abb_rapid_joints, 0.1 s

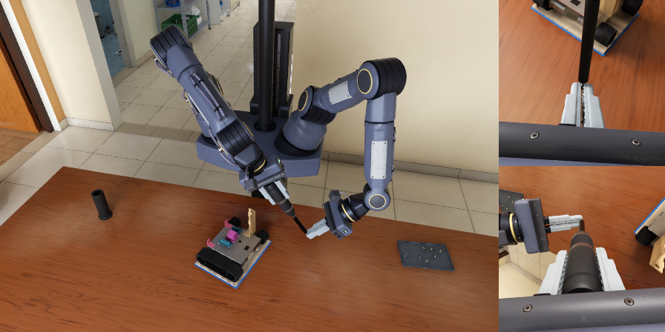R joints -24 48 14 85 2 50 17, 438 140 242, -13 48 -87, 24 -83 -50, 32. L joints 17 43 -22 110 58 54 23, 412 237 88, 19 -71 -68, -96 -26 1, 2. Torso joints 535. Base. Camera 1143 244 915, -76 -20 -62, -24 97 -1
T_ROB_R: MoveAbsJ [-23.6,47.5,13.7,85.0,1.9,49.7,16.8], vmax, fine, tool0;
T_ROB_R: g_MoveTo 31.6;
T_ROB_L: MoveAbsJ [17.2,42.9,-22.3,109.6,57.7,53.9,23.0], vmax, fine, tool0;
T_ROB_L: g_MoveTo 1.7;
Set_torso [534.7];
Set_base [0.0,0.0,0.0];

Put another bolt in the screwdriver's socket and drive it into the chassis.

T_ROB_R: MoveAbsJ [-21.3,47.9,17.1,85.1,-1.2,49.5,5.6], vmax, fine, tool0;
T_ROB_R: g_MoveTo 0.0;
T_ROB_L: MoveAbsJ [17.2,42.9,-22.2,109.6,57.6,53.9,23.0], vmax, fine, tool0;
T_ROB_L: g_MoveTo 0.0;
